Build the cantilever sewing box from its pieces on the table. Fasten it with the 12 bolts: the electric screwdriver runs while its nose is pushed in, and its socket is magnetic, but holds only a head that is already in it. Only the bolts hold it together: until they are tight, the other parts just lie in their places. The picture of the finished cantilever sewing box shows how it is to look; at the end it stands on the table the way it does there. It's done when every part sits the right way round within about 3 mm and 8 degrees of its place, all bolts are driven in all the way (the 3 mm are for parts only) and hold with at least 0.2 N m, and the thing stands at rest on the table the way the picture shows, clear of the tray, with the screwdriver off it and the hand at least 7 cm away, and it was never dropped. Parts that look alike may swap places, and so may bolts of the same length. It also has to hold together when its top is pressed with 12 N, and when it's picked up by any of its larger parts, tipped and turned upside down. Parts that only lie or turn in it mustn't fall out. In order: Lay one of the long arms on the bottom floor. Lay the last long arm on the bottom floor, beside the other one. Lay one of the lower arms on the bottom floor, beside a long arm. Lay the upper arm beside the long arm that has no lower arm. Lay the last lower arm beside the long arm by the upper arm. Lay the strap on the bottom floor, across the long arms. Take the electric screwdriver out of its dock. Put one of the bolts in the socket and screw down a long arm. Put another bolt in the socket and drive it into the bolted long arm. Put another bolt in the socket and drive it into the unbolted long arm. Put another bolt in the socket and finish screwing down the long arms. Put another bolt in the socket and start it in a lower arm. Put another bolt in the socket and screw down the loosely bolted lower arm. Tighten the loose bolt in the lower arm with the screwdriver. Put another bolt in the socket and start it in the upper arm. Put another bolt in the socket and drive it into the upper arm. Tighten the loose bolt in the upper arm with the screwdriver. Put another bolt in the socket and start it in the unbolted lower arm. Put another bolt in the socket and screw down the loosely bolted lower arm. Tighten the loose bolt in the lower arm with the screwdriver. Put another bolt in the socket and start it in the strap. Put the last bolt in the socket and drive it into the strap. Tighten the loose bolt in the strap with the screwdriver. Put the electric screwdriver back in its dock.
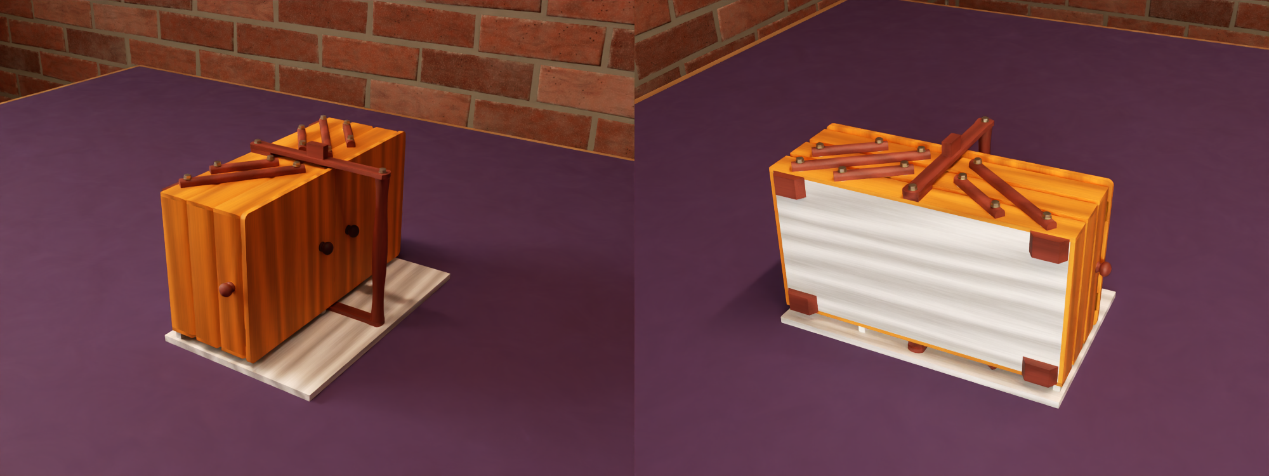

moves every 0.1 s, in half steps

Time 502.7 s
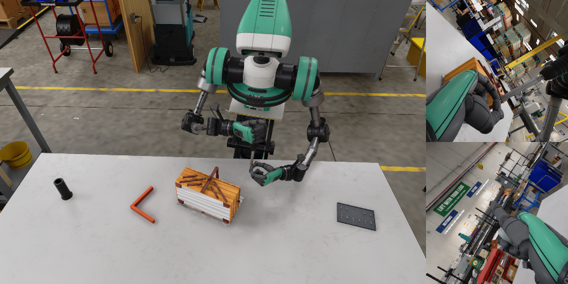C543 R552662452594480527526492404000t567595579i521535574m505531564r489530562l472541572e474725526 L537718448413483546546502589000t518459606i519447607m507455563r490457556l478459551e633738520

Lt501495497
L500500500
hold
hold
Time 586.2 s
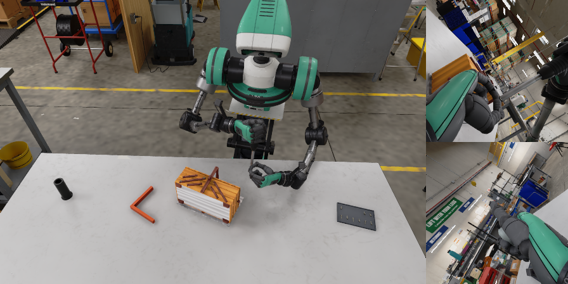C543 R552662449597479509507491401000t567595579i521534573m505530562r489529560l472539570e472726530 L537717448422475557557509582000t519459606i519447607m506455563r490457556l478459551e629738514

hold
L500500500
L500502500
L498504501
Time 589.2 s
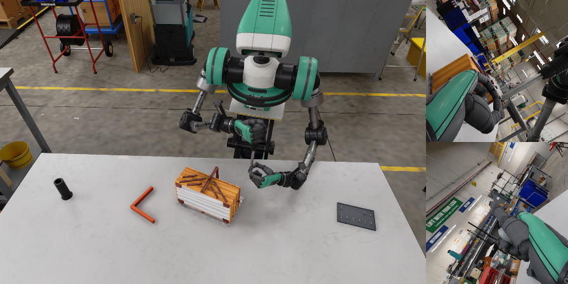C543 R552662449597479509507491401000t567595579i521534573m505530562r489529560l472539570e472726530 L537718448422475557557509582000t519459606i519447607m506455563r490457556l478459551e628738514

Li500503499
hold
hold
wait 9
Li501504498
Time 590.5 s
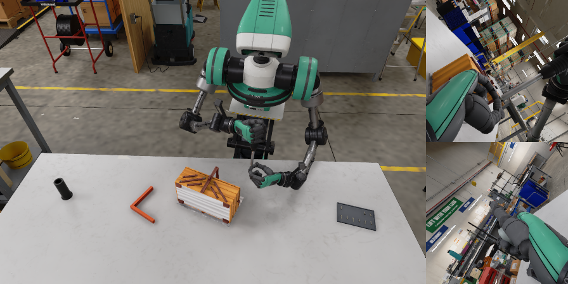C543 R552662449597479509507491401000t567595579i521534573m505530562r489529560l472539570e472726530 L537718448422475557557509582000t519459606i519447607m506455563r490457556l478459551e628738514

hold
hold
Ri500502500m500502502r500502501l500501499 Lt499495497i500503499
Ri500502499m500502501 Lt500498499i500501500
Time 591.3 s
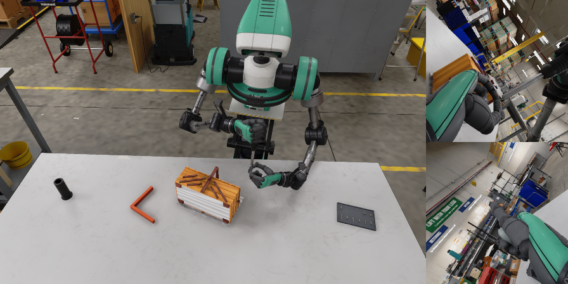C543 R552662449597479509507491401000t567595579i521535575m505531565r489530563l472540572e472726530 L537718448422475557557509582000t519461606i519446607m506455563r490457556l478459551e628738514

Ri501500490r500501493 Lt500505500i499494500m500500502r500501501l500501501
Lt499505500m500501506r500503503l501502503
Lm500500506r500502506l501502505
Li500498500m500500506
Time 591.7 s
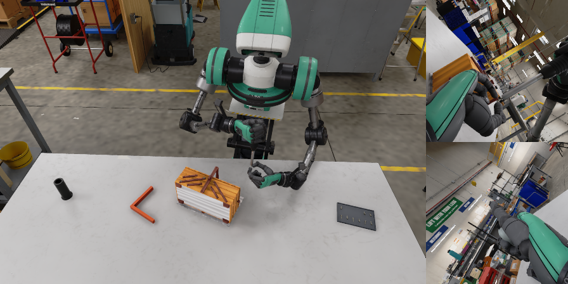C543 R552662449597479509507491401000t567595579i522533572m505530562r489529560l472538570e472726530 L537718448422475557557509582004t518466606i518440607m506456568r490460559l479461554e628738514

R500496500 L502500499m500500502r500500503
R500488500 L510502494m500500502r500500502l500500502
R497480499 L520506483498498497500m500500502r500500502
R490478487 L525510464494492487500r500500502l500500502
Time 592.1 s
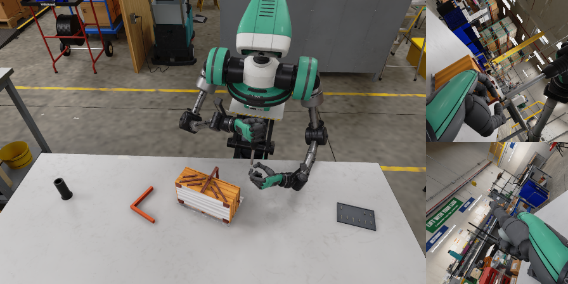C543 R552660449597479509507491401000t567595579i522533572m505530562r489529560l472538570e472725529 L539719446421476557557509582005t518467606i518439607m506456571r490460563l479461557e629737514

R478482471 L522514444490488476500m500500502r500500502l500500502
R462492450 L514518428485482465500m500500502r500500502e533468451
R450502434 L509520419482478455500l500500501
R446506428 L505520417480476452500r500500501
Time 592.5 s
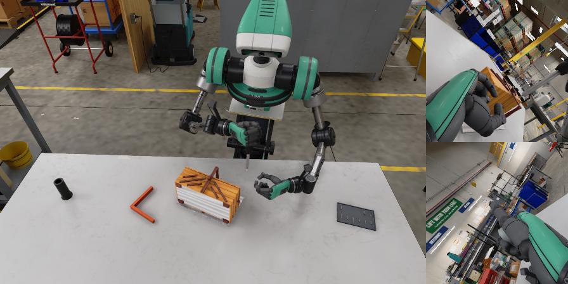C543 R545658439597479509507491401000t567595579i522533572m505530562r489529560l472538570e473722524 L542724432412501548548505587005t518467606i518438607m506456574r490460565l479461559e635731505

R444504429500502500500 L502520419480474452500
R444504429 L501520422479476454500
R446504428 L503516428480478456500
R447504429e505460462 L503512444486482466500
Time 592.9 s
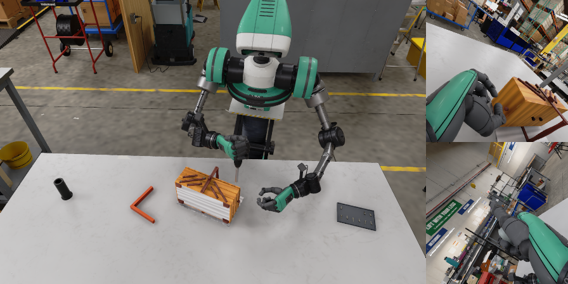C543 R534660424597478508507491401000t567595579i522533572m505530562r489529559l472538570e476717517 L542729415412536531535504594005t518467606i518438607m506456574r490460566l479461559e638723494

R450506434e492454465 L503508463491486477500
R462510450 L501504483
R476514468 L500500496497498495500
R489516486
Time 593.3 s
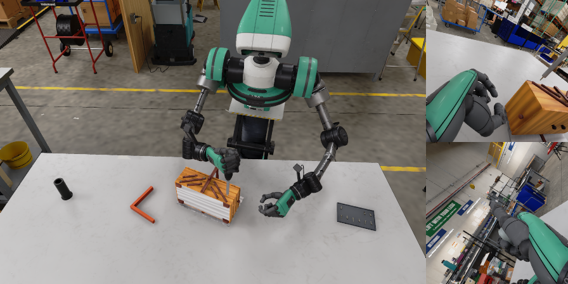C543 R525662413597478508507491401000t567595579i522533572m505530562r489529559l472538570e476710511 L543731410415546524530505595005t518467606i518438607m506456574r490460566l479461559e639720491

R498516497 L499498503
R500512500
hold
hold
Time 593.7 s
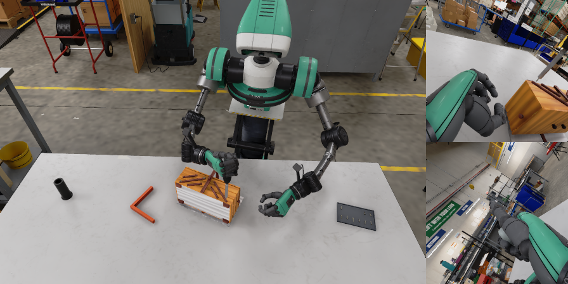C543 R525665412597478508506491401000t567595579i522533572m505530562r489529559l472538570e477711511 L543731410415547524530505595005t518467606i518438607m506456574r490460566l479461559e639720491

hold
hold
hold
hold
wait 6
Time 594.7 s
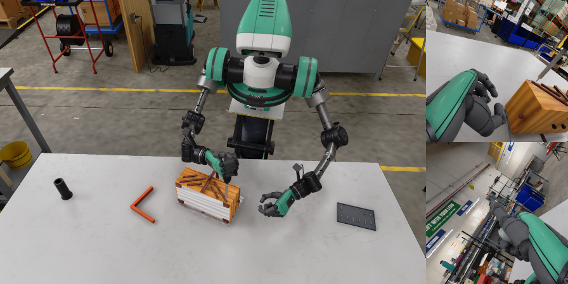C543 R525665412597478508506491401000t567595579i522533572m505530562r489529559l472538570e477711511 L543731410415546524530505595005t518467606i518438607m506456574r490460566l479461559e639720491

hold
hold
hold
hold
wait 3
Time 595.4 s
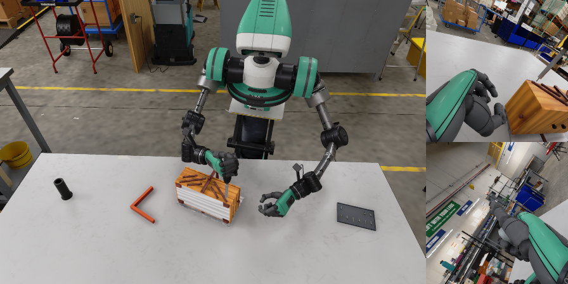C543 R525665412597478508506491401000t567595579i522533572m505530562r489529559l472538570e477711511 L543731410415546524530505595005t518467606i518438607m506456574r490460566l479461559e639720491

hold
hold
hold
hold
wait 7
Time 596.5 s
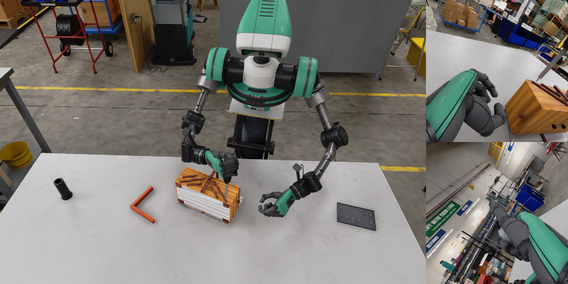C543 R525665412597478508506491401000t567595579i522533572m505530562r489529559l472538570e477711511 L543731410415546524530505595005t518467606i518438607m506456574r490460566l479461559e639720491

hold
hold
hold
hold
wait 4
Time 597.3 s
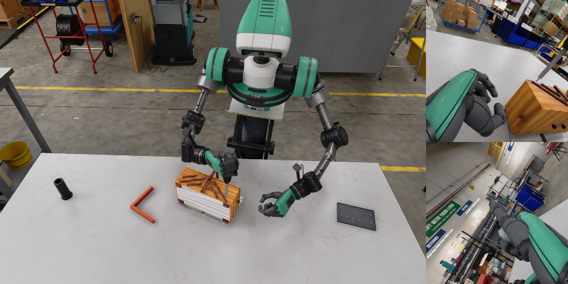C543 R525665412597478508506491401000t567595579i522533572m505530562r489529559l472538570e477711511 L543731410415546524530505595005t518467606i518438607m506456574r490460566l479461559e639720491

hold
hold
hold
hold
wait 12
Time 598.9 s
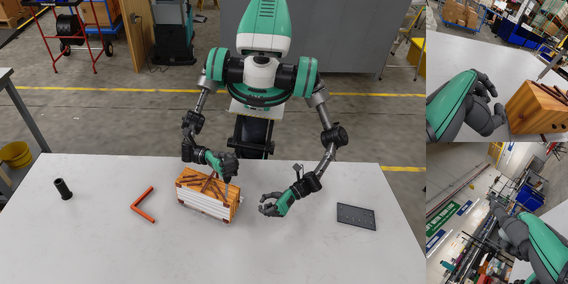C543 R525665412597478508506491401000t567595579i522533572m505530562r489529559l472538570e477711511 L543731410415546524530505595005t518467606i518438607m506456574r490460566l479461559e639720491

hold
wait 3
R500500500
hold
R500500500
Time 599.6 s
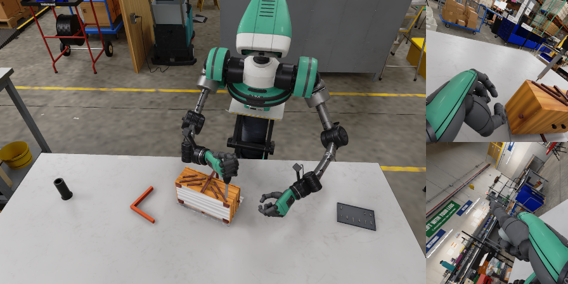C543 R525665412597478508506491401000t567595579i522533572m505530562r489529559l472538570e477711511 L543731410415546524530505595005t518467606i518438607m506456574r490460566l479461559e639720491

hold
hold
hold
R500500500
hold
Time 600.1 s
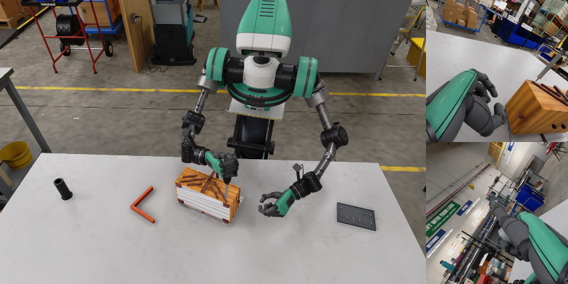C543 R525665412597478508506491401000t567595579i522533572m505530562r489529559l472538570e477711511 L543731410415546524530505595005t518467606i518438607m506456574r490460566l479461559e639720491

hold
hold
hold
hold
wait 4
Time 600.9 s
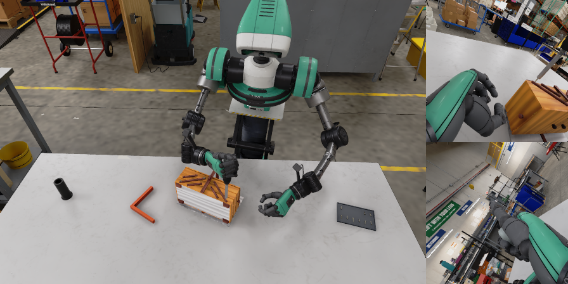C543 R525666412597478508506491401000t567595579i522533572m505530562r489529559l472538570e477711511 L543731410415546524530505595005t518467606i518438607m506456574r490460566l479461559e639720491

hold
hold
hold
hold
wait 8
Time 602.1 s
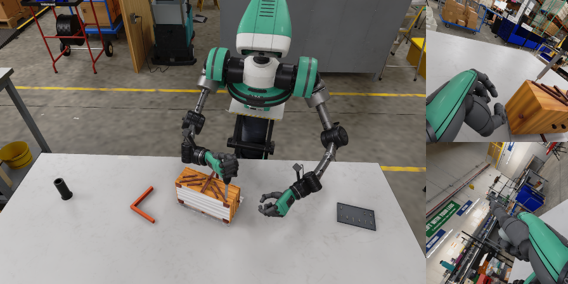C543 R525666412597478508506491401000t567595579i522533572m505530562r489529559l472538570e477711511 L543731410415546524530505595005t518467606i518438607m506456574r490460566l479461559e639720491

hold
hold
hold
hold
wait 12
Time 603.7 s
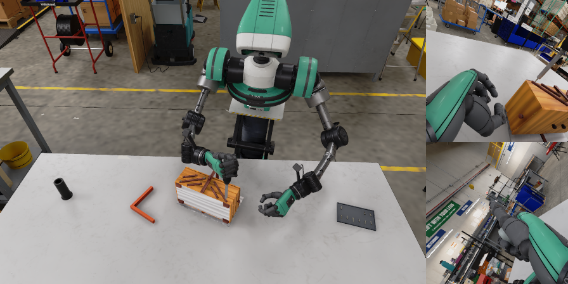C543 R525666412597478508506491401000t567595579i522533572m505530562r489529559l472538570e477711511 L543731410415546524530505595005t518467606i518438607m506456574r490460566l479461559e639720491

hold
R499500503
R499504503
hold
R500500500
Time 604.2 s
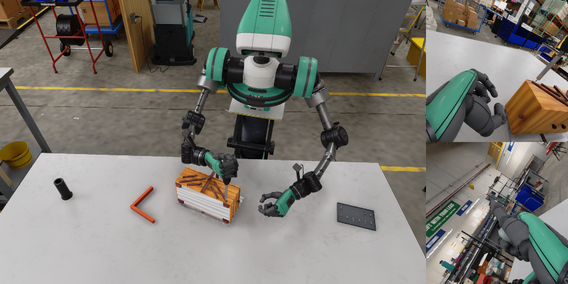C543 R525666412597479508506491401000t567595579i522533572m505530562r489529559l472538570e477711511 L543731410415546524530505595005t518467606i518438607m506456574r490460566l479461559e639720491

hold
R501500502
hold
hold
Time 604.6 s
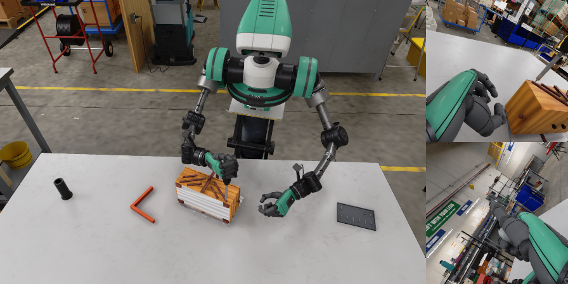C543 R525667412597478508506491401000t567595579i522533572m505530562r489529559l472538570e477711511 L543731410415546524530505595005t518467606i518438607m506456574r490460566l479461559e639720491

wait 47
R501498502
R503500501
R503502501
hold
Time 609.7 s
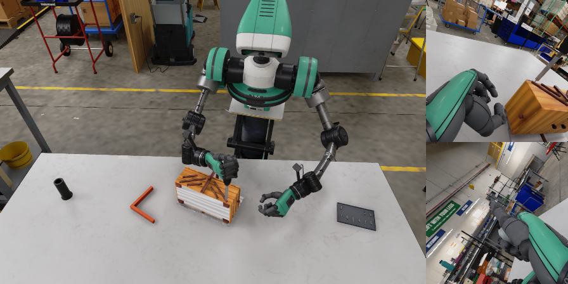C543 R525667412597479508506491401000t567595579i522533572m505530562r489529559l472538570e477711511 L543731410415546524530505595005t518467606i518438607m506456574r490460566l479461559e639720491

R500500500
R500500500
R499502503r500502496
R499502503498500501500
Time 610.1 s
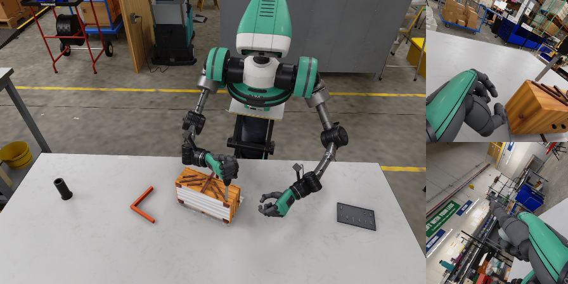C543 R525668412597479508506491401000t567595579i522533572m505530562r489529559l472538570e477712511 L543731410415546524530505595005t518467606i518438607m506456574r490460566l479461559e639720491

hold
hold
R501500502
hold
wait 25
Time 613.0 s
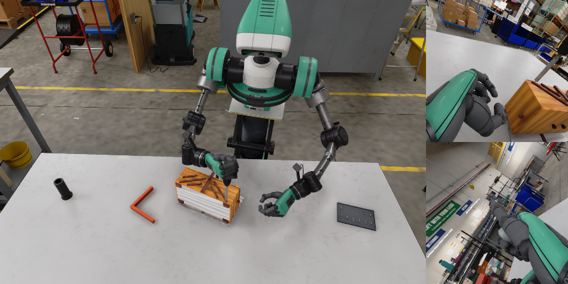C543 R525668412597479508506491401000t567595579i522533572m505530562r489529559l472538570e477712511 L543731410415546524530505595005t518467606i518438607m506456574r490460566l479461559e639720491

hold
hold
hold
hold
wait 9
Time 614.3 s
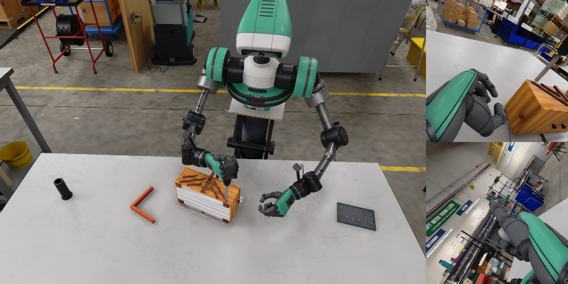C543 R525668412597479508506491401000t567595579i522533572m505530562r489529559l472538570e477712511 L543731410415546524530505595005t518467606i518438607m506456574r490460566l479461559e639720491

hold
hold
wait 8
R500502500
R500504500
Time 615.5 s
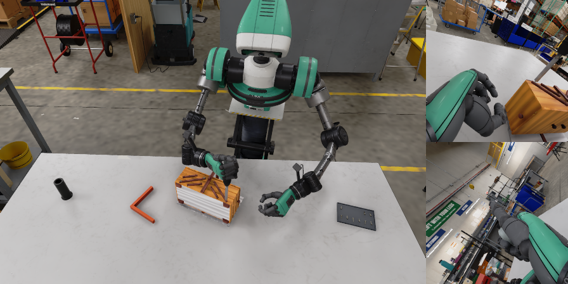C543 R525668412597479508506491401000t567595579i522533572m505530562r489529559l472538570e477712511 L543731410415546524530505595005t518467606i518438607m506456574r490460566l479461559e639720491

R500508500
R500510500
R502510499
hold
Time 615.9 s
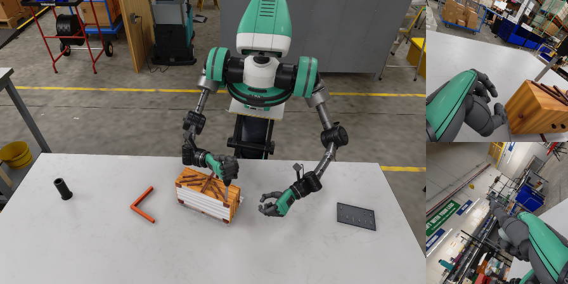C543 R525669412597479508506490401000t567595579i522533572m505530562r489529559l472538570e478712512 L543731410415546524530505595005t518467606i518438607m506456574r490460566l479461559e639720491

hold
R499508498
hold
hold
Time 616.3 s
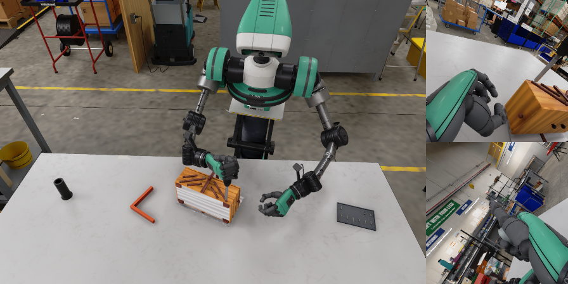C543 R525669412598480508506490401000t567595579i522533572m505530562r489529559l472538570e478712512 L543731410415546524530505595005t518467606i518438607m506456574r490460566l479461559e639720491

R499508498
hold
R499508498
hold
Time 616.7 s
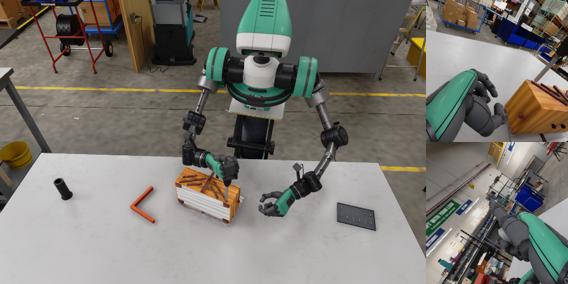C543 R525669412598480508506490401000t567595579i522533572m505530562r489529559l472538570e478712512 L543731410415546524530505595005t518467606i518438607m506456574r490460566l479461559e639720491

hold
hold
hold
hold
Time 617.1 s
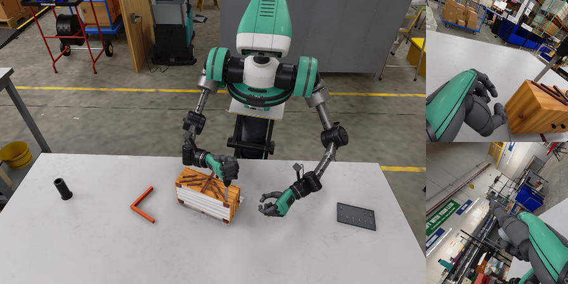C543 R525669412598480508506490401000t567595579i522533572m505530562r489529559l472538570e478712512 L543731410415546524530505595005t518467606i518438607m506456574r490460566l479461559e639720491

hold
hold
hold
hold
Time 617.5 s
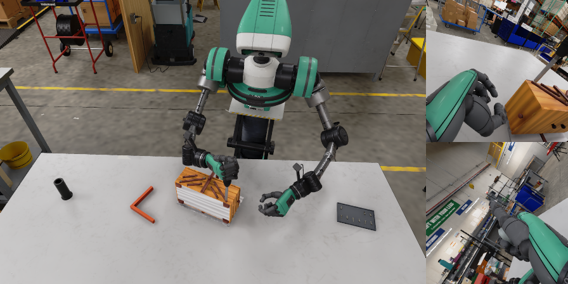C543 R525669412598480508506490401000t567595579i522533572m505530562r489529559l472538570e478712512 L543731410415546524530505595005t518467606i518438607m506456574r490460566l479461559e639720491

hold
hold
hold
hold
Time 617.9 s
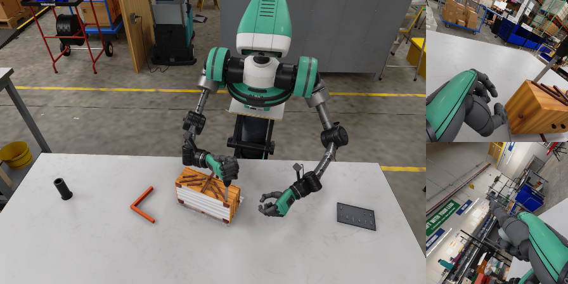C543 R525669412598480508506490401000t567595579i522533572m505530562r489529559l472538570e478712512 L543731410415546524530505595005t518467606i518438607m506456574r490460566l479461559e639720491

hold
hold
hold
hold
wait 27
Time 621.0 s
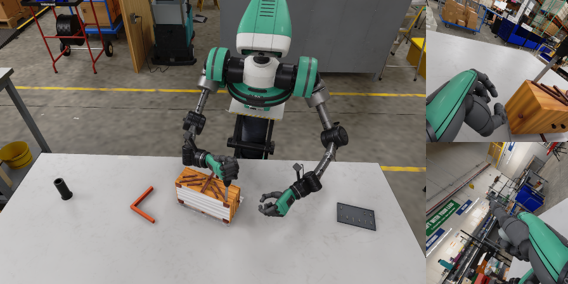C543 R525670412598480508506490401000t567595579i522533572m505530562r489529559l472538570e478712512 L543731410415546524530505595005t518467606i518438607m506456574r490460566l479461559e639720491

hold
hold
hold
hold
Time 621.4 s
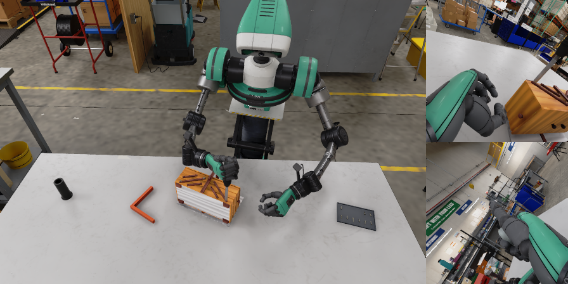C543 R525670412598480508506490401000t567595579i522533572m505530562r489529559l472538570e478712512 L543731410415546524530505595005t518467606i518438607m506456574r490460566l479461559e639720491

R499508498
hold
R499510498
hold
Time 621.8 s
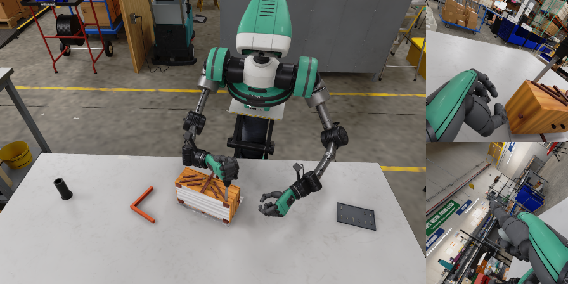C543 R525670412598480508506490401000t567595579i522533572m505530562r489529559l472538570e478712512 L543731410415546524530505595005t518467606i518438607m506456574r490460566l479461559e639720491

hold
hold
hold
R499508498
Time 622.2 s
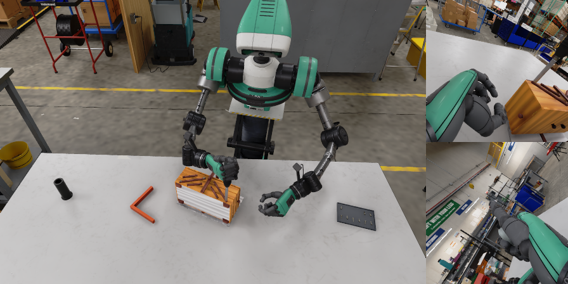C543 R525670412598480508506490401000t567595579i522533572m505530562r489529559l472538570e478713512 L543731410415546524530505595005t518467606i518438607m506456574r490460566l479461559e639720491

hold
hold
hold
R499508498
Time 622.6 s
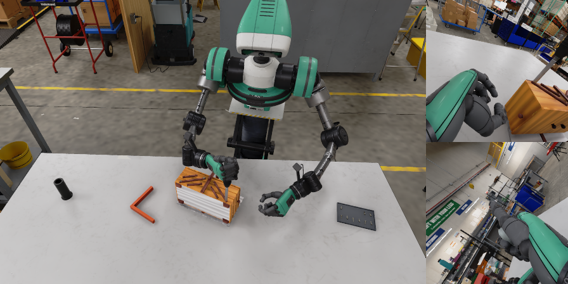C543 R525670412598480508506490401000t567595579i522533572m505530562r489529559l472538570e478713512 L543731410415546524530505595005t518467606i518438607m506456574r490460566l479461559e639720491

hold
hold
R499508498
hold
